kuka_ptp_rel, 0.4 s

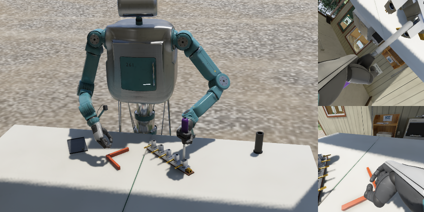R joints 11 17 -22 96 40 -58 31, 438 -82 836, -19 62 -76, 98 6 -19, 1, tips 17 35 106, 18 59 108, 6 43 74. L joints 9 45 -41 98 -81 -41 38, 528 333 949, 81 59 0, -59 80 -12, 0, tips 35 -64 103, 20 -37 68, 6 -37 67. Torso joints 379. Base. Camera 2022 437 1841, -89 -15 -43, -16 99 -2

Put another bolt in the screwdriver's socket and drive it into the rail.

R: GRIP(1.6)
L: PTP_REL {A1 0.32, A2 -0.40, A3 -0.29, A4 -1.16, A5 -1.43, A6 -0.12, A7 1.12}
